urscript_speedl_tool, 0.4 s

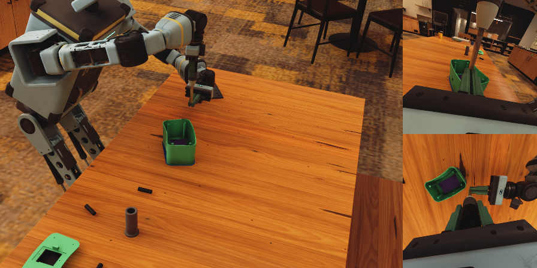R 15 858 1745, 1 100 0, 9 0 100, 34. L 19 1006 1755, -31 5 -95, -95 0 31, 3. Base. Camera 1923, 3 55 84, 100 -6 0

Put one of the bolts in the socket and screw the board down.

speedl(in_tool([0.000, 0.000, 0.000, 0.00, 0.00, 0.00]), a=5) # right
rq_move(255) # right
speedl(in_tool([-0.011, 0.001, 0.002, 0.00, 0.00, 0.00]), a=5) # left
rq_move(215) # left
set_base([0.000, 0.000, 0.000])
